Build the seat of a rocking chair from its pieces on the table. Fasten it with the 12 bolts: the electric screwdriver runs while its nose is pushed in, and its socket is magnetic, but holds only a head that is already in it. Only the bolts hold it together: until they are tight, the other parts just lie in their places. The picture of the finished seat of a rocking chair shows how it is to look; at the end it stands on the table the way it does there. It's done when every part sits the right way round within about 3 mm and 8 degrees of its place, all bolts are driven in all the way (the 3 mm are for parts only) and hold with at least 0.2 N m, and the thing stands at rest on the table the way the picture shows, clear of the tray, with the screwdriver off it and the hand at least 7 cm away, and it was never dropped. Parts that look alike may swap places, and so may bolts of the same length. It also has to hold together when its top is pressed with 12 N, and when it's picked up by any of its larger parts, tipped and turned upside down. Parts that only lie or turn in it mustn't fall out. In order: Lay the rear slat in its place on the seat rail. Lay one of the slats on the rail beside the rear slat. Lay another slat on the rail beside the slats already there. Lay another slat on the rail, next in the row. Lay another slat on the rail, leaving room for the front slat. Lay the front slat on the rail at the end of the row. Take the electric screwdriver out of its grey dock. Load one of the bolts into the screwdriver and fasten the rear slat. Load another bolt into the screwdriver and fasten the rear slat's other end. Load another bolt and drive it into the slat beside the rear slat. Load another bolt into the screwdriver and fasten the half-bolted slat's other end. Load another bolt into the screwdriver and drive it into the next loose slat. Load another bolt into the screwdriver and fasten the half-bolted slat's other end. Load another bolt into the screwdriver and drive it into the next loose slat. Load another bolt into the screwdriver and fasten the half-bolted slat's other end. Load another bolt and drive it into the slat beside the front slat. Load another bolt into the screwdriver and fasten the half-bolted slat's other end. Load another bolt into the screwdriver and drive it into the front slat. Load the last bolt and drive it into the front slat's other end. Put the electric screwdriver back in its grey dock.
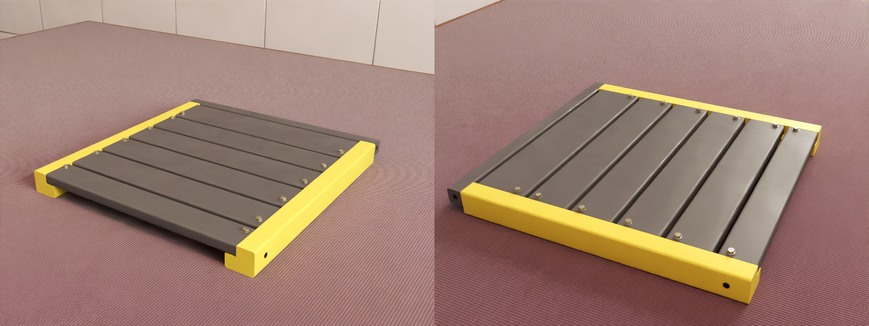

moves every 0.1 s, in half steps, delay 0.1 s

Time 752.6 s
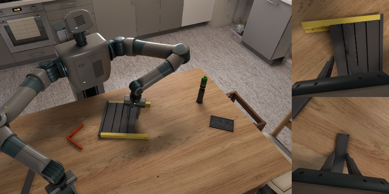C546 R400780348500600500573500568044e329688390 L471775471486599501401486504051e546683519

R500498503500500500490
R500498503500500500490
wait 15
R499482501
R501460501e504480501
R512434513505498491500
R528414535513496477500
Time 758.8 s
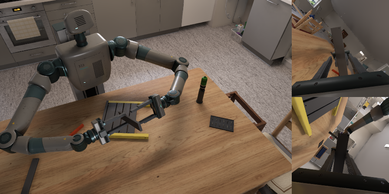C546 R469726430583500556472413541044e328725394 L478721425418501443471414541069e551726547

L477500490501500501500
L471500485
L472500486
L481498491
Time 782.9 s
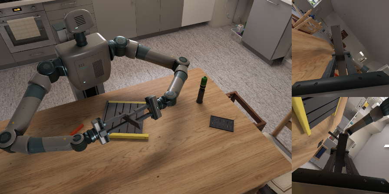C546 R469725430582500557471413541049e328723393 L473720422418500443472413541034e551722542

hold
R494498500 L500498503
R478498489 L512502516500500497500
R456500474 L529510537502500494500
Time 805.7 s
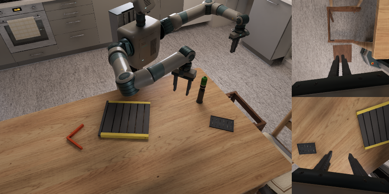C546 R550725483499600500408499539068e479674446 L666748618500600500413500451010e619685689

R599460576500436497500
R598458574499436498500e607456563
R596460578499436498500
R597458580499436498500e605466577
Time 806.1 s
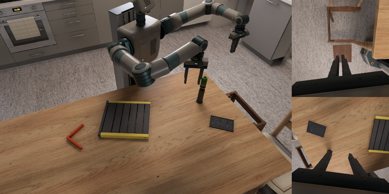C546 R568718497499600500400499501068e498666456 L666748619499600500413500451010e619685689

R594466579502436499500e595462584
R589476573502438499500
R565502554500454497500
R534528529500474497500
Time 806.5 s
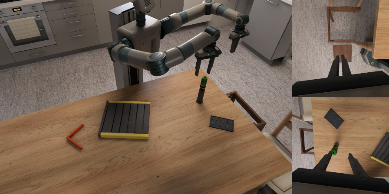C546 R585713510498600500407499463068e514662470 L666748619500600500413500451010e619685689

R510532510
R498520501
R497506500
R498500501499500498500
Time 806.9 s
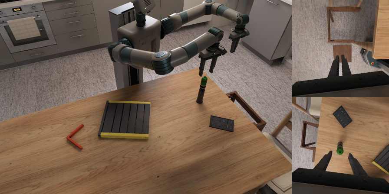C546 R587717512499600500410500457068e515664470 L666747618500600500413500451010e619685689

hold
hold
hold
hold
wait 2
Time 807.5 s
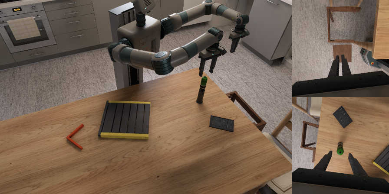C546 R588718512500600500410500457068e515664470 L666748618499600500413500451010e619685689

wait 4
R497500500
R497514500
R497534500
R496558498
R495574496
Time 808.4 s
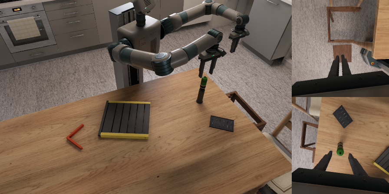C546 R588723512500600500410500457068e515667469 L666748619499600500413500451010e619685689

R496582495
R498582497e504544489
R497582500
R497580502
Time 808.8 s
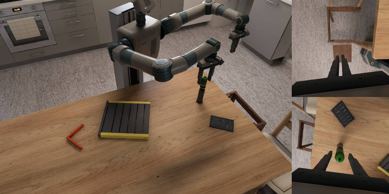C546 R588737512500600500410500457068e516675466 L666748618499600500413500451010e619685689

R498568504
R501552504
R500530503
hold
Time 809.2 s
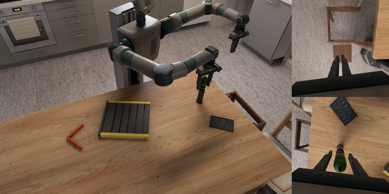C546 R588748512500600500410500457068e517681466 L666748618499600500413500451010e619685689

hold
R497498500500500500460
R497498500500500500460
R498498501500498500460
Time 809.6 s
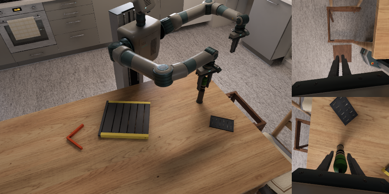C546 R588748512500600500410500457037e517681466 L666748618499600500413500451010e619685689

R497498500500498500490
R497498500500500500490
R497498500500500500490
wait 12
R497494500
R497478500
R494456499
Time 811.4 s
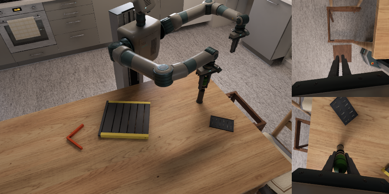C546 R588748512499600500410499456037e517681466 L666748618499600500413500451010e619685689

R493426500
R493408500
R494398499
R496396501
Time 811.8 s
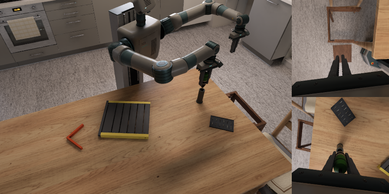C546 R587734512500600500410500456037e515673467 L666748618499600500413500451010e619685689

R496396501
R497398502
R497410502
R498428501
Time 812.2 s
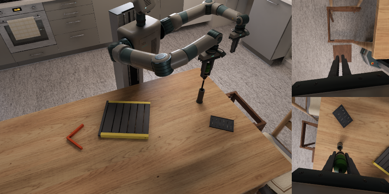C546 R587717512500600500410500456037e515664470 L666748618499600500413500451010e619685689

R497456500
hold
hold
hold
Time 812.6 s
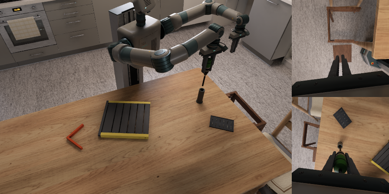C546 R587712512499600500410499456037e515661471 L666748618499600500413500451010e619685689

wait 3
B500500496
B500501488
B500503477
B500504466
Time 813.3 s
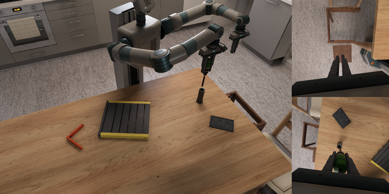C546 R585712510499600500409499459037e511661470 L666748614499600500411499454010e622685684

R497496500 B500505456
B500505448
B500506440
B500507433
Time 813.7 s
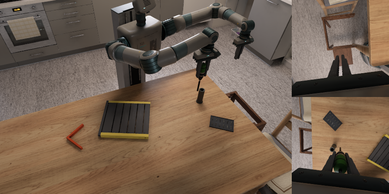C546 R573712496499600500404499472037e491661468 L668748588499600500406499467010e635685662

B500508427
B500508424
B501508423
B501508422
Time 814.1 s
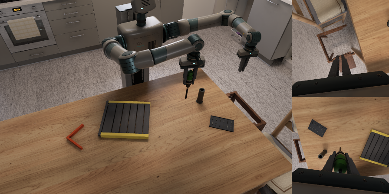C546 R550712479499600500400500494037e463661470 L663748547499600500401499489010e648685626

B500508423
B500508427
B500507432
B500506437
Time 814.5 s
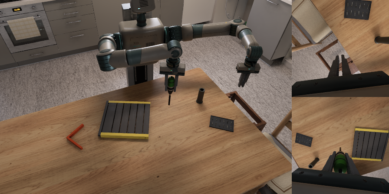C546 R522712468500600500401500517037e437661478 L648748508500600501401500512010e652685589

B500506444
B500505453
B500504463
B500503473
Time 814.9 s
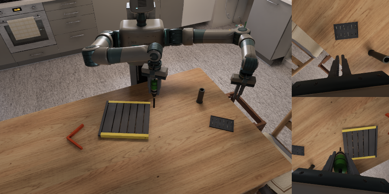C546 R502712463500600500406500533037e421661486 L633748483500600501404500528010e650685564

B500502484
hold
hold
hold
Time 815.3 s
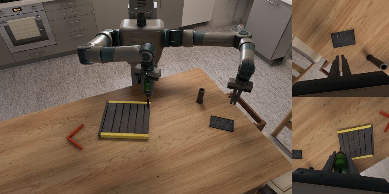C546 R497712463500600500407500537037e418661488 L629748477500600501405500531010e649685560

hold
hold
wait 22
R502494504 L496500500
R516488506 L487512491
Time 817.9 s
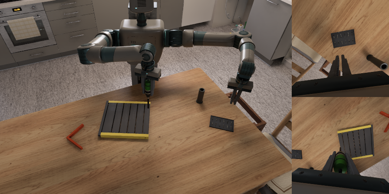C546 R497712463500600500407499537037e418661488 L629748477500600500405500531010e649685560

R535478510 L476528477
R563464512 L462546462500502500500
R583452515 L451560451500504500500
R595446518e602454523 L444570442498504500500
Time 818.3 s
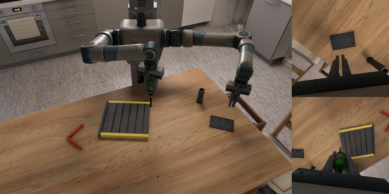C546 R505708464499600501407499537037e428658489 L624753473500600501405500532010e647684553

R593448516498500498500e599448530 L444576442498504500500
R579466514 L447584448
R559488512 L456584459498502500500
R533504507 L469574473e479512454
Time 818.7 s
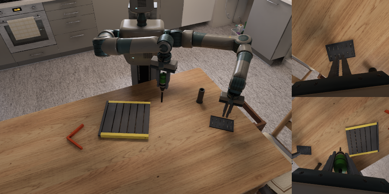C546 R520701466500600501407500536037e442652493 L615768463500600501406500534010e642684540

R514510503 L481556486
R502510502 L492530495
R500506504
R498502504
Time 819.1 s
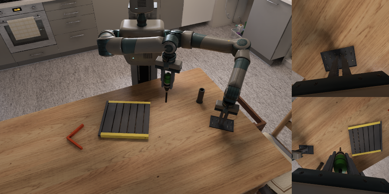C546 R524704467500600500407500537037e444653493 L612777460500600501406500534010e640685537

hold
hold
hold
hold
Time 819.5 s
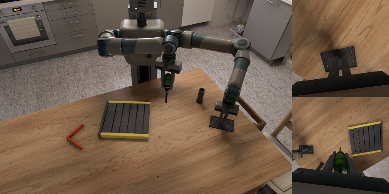C546 R524704467500600500407500537037e444653493 L612777460500600500406500534010e640686537

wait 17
L498498504
L495500506
L493504505500498500500
L495506506
L496508504
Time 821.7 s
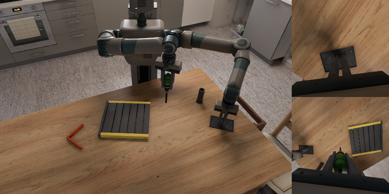C546 R524704467500600500407500537037e444653493 L612778460500600500406500534010e640686537

L498510504
L496512504
hold
L498504502
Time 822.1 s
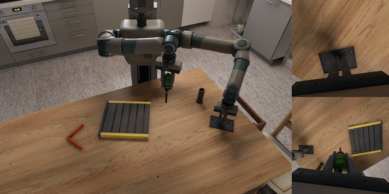C546 R524704467500600500407500537037e444653493 L612780460500600500406500533010e640686537

L498498502
hold
hold
hold
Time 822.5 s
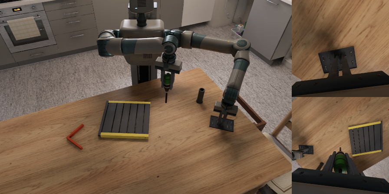C546 R524704467500600500407500537037e444653493 L612780460500600500406500533010e640687537

hold
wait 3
L498498502500500500490
hold
hold
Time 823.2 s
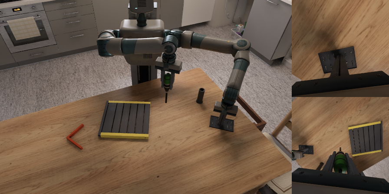C546 R524704467500600500407500537037e444653493 L612780460500600500406500533002e640687537

hold
L498492502
L494470501498502500500
L482446500497506506500
L445428502492518521500
L409428509490532537500
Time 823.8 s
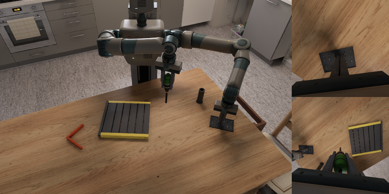C546 R524704467500600500407500537037e444653493 L610774460498600499406498535002e641685539

L380440510485542551500
L368456511484548559500e510516517
L366464510482550560500
L364464510478548562500
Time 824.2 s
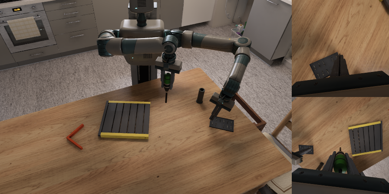C546 R524704467500600500407500537037e444653493 L590765461469595495422477558002e643687543

L364464510473546564500
L362462510469544563500
L362460510465542563500
L362458510461538562500e493542485
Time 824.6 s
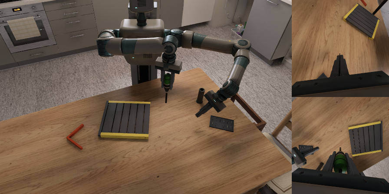C546 R524704467500600500407500537037e444653493 L567759463436577495453465581002e644693543

L366456512459534562500
L368452515455530562500
L372452517453526564500
L376452517453524564500
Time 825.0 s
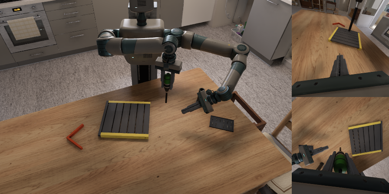C546 R524704467500600500407500537037e444653493 L544752465412548496483475595002e642702540

L384454516456522560500e472576459
L398456514462520552500
L433462509474512534500
L467468505
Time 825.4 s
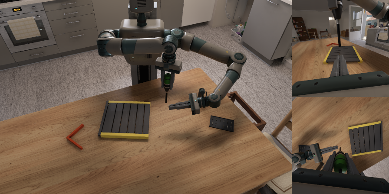C546 R524704467500600500407500536037e444653493 L525744467401516501501497600002e638713534

L490478503
L498488504500500502500
hold
hold
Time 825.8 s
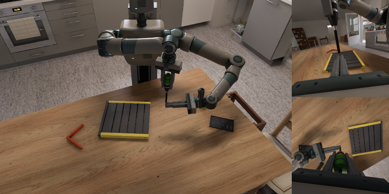C546 R524704467500600500407500536037e444653493 L523741467401511502502500600002e638713534

hold
hold
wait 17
L498498502500500502500
L498498500499500506500
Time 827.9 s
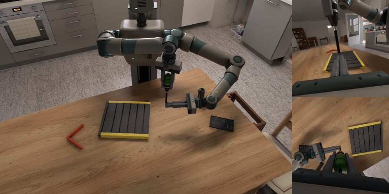C546 R524704467500600500407500537037e444653493 L523741467401511502502500600002e638713534

L496496500501500512500
L496496500500502518500
L496496502500502520500
L498496502500500518500
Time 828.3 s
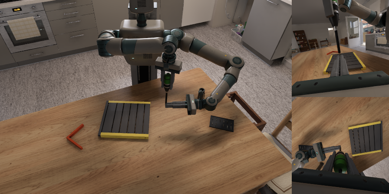C546 R524704467500600500407500537037e444653493 L523741467400503503503500600002e636718533

L498496502501500514500
L498496502
L498496502500500504500
hold
